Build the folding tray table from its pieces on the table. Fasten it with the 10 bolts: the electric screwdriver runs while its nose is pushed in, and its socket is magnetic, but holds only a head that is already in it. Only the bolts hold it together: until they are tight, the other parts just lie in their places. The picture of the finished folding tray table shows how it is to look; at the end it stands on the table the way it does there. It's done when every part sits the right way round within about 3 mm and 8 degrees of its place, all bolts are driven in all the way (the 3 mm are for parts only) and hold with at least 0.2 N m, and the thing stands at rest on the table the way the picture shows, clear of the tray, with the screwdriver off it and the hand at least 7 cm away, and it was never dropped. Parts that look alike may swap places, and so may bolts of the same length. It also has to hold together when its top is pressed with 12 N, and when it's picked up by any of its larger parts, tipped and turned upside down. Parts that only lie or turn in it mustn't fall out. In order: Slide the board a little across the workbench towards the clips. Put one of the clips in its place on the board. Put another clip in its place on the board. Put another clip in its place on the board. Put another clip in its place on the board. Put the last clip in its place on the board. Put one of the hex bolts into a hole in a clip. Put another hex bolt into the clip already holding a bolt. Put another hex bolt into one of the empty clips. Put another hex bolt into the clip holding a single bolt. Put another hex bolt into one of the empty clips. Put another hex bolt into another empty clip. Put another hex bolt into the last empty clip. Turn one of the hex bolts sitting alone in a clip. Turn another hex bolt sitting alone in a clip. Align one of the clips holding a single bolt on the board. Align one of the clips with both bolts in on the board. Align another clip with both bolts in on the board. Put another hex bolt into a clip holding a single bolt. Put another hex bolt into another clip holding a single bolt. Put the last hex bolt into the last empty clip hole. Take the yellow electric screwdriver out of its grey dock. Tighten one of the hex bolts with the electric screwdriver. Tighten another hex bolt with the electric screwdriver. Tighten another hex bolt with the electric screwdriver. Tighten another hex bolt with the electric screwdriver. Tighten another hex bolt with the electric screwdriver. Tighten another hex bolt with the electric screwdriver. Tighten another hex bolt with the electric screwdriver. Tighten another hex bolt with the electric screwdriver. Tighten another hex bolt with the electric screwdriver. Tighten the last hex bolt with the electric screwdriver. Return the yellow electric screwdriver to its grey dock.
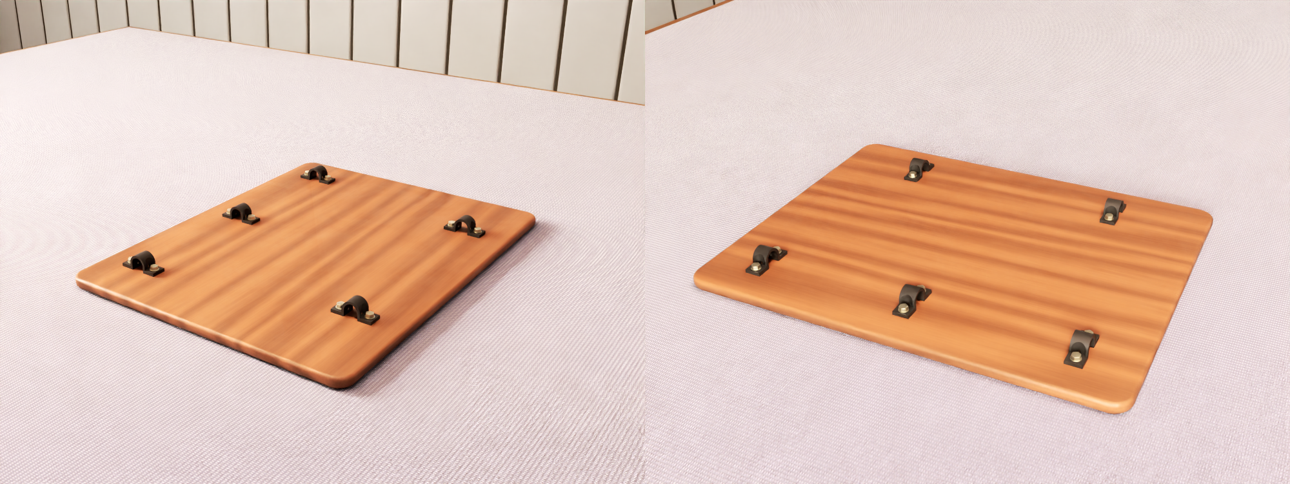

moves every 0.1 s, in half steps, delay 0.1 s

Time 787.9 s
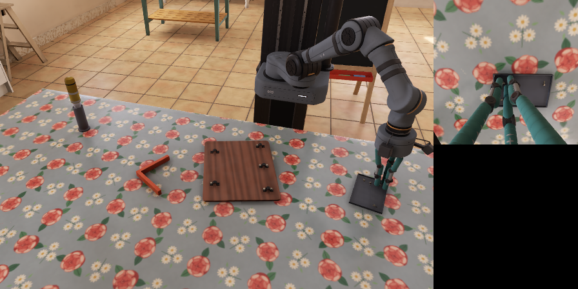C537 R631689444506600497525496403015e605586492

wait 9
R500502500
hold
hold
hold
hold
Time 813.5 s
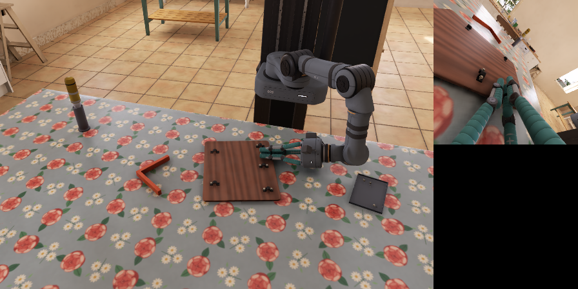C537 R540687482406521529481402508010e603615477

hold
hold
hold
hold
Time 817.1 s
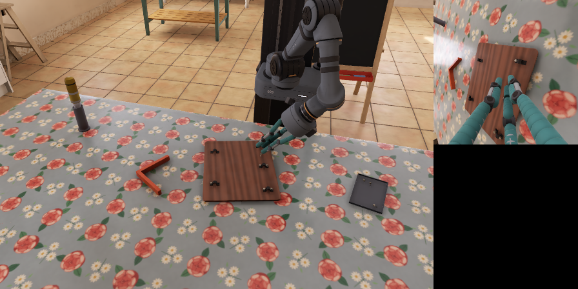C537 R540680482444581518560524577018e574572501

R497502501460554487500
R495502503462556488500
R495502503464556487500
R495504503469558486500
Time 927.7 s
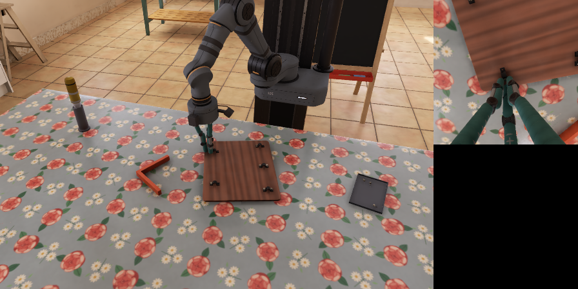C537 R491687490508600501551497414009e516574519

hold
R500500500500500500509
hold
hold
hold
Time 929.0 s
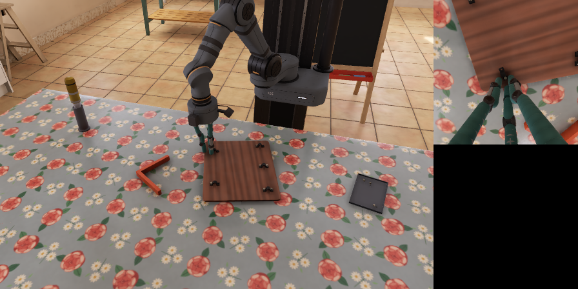C537 R491687490508600501551497414019e516574519

hold
hold
hold
hold
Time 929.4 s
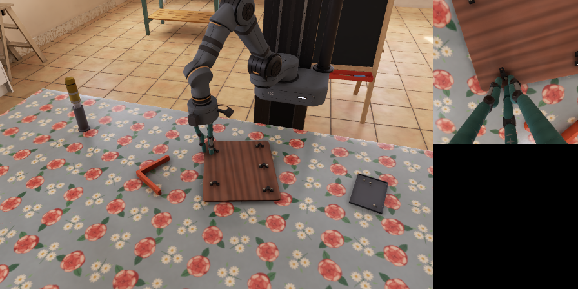C537 R491687490508600501551497414019e516574519

hold
hold
hold
hold
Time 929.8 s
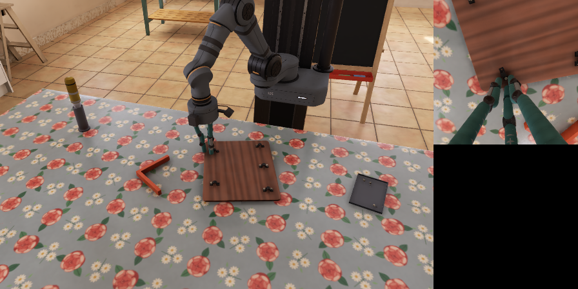C537 R491687490508600501551497414019e516574519

hold
hold
hold
hold
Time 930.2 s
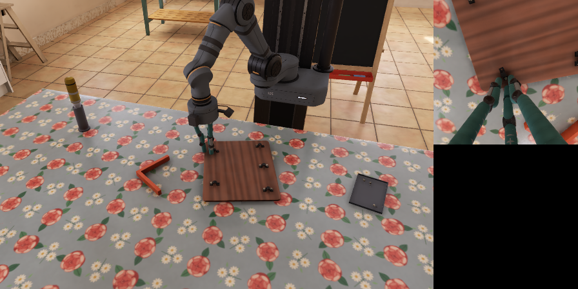C537 R491687490508600501551497414019e516574519

hold
hold
hold
hold
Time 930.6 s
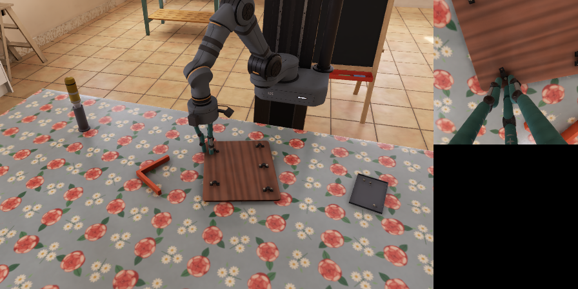C537 R491687490508600501551497414019e516574519

hold
hold
hold
hold
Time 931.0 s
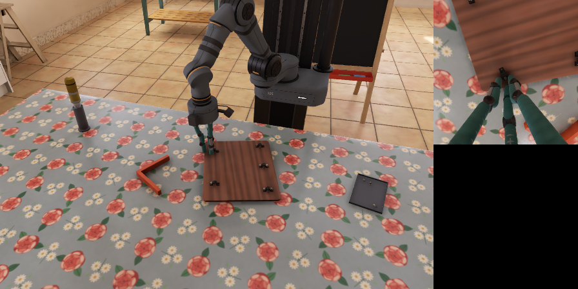C537 R491687490508600501551497414019e516574519

hold
hold
hold
hold
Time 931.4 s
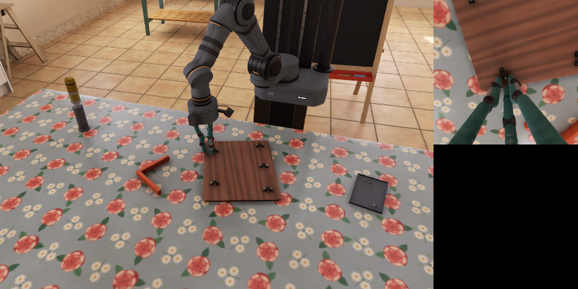C537 R491687490508600501551497414019e516574519

hold
hold
hold
hold
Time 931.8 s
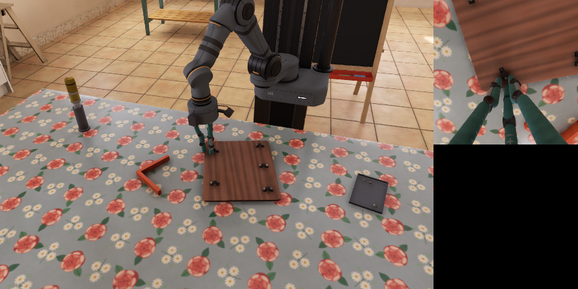C537 R491687490508600501551497414019e516574519

hold
hold
hold
hold
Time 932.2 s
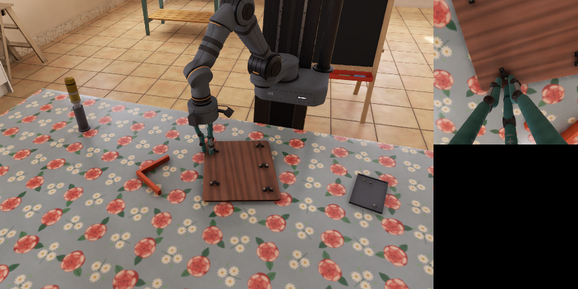C537 R491687490508600501551497414019e516574519

hold
hold
hold
hold
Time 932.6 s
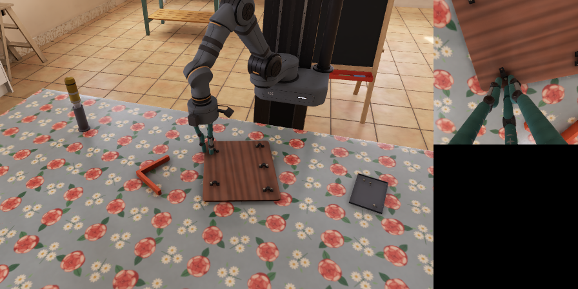C537 R491687490508600501551497414019e516574519

hold
hold
hold
hold
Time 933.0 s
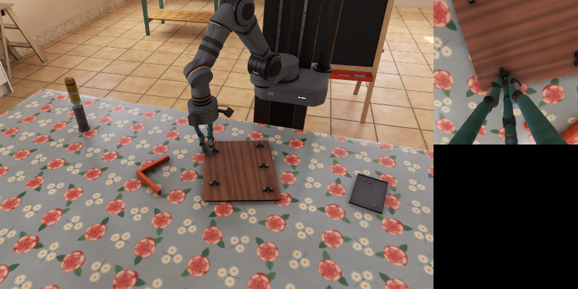C537 R491687490508600501551497414019e516574519

hold
hold
hold
hold
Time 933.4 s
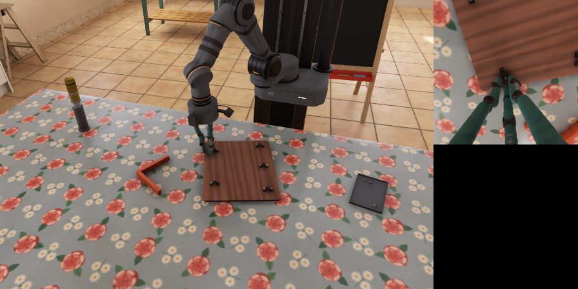C537 R491687490508600501551497414019e516574519

hold
hold
hold
hold
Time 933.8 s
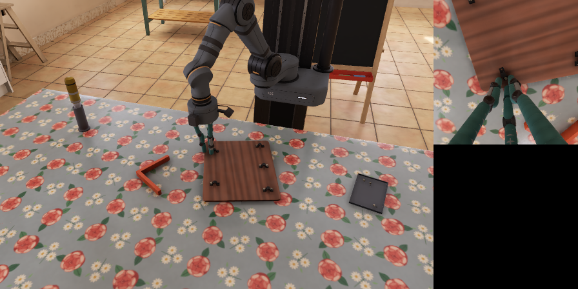C537 R491687490508600501551497414019e516574519

hold
hold
hold
hold
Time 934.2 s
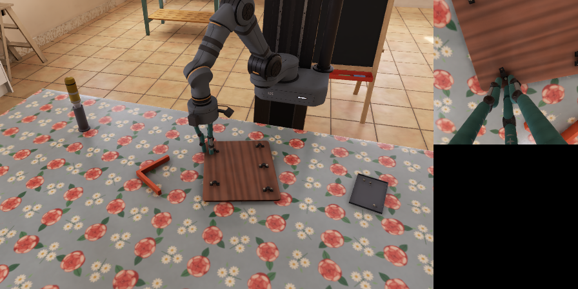C537 R491687490508600501551497414019e516574519

hold
hold
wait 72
R500500500500500500506
hold
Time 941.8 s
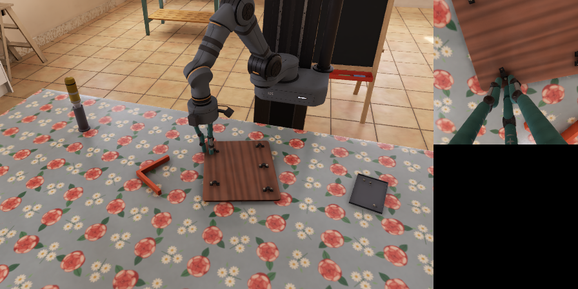C537 R491687490508600501551497414019e516574519

hold
hold
hold
hold
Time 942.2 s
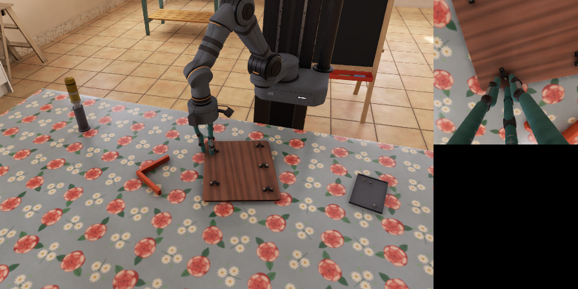C537 R491687490508600501551497414025e516574519

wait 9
R502500501499498502500
R506500500498488506500
R515498498496472511500
R520496498496466513500e544484499
R515496498496474511500
